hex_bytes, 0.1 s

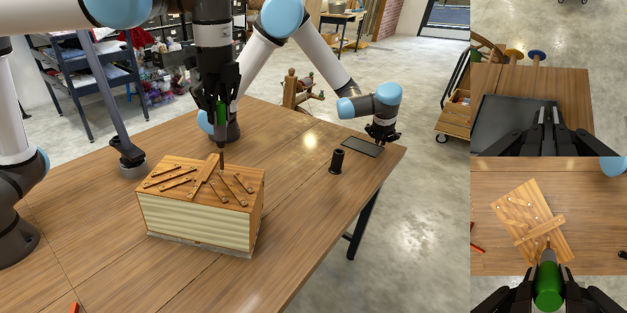R -44 263 561, 1 100 0, 70 0 72, 31. L 573 570 920, 32 87 38, 76 0 -65, 10. Camera 619, -1 57 82, 100 3 0

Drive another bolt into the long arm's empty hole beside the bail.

800800800800800800C05800800800800800800E1F
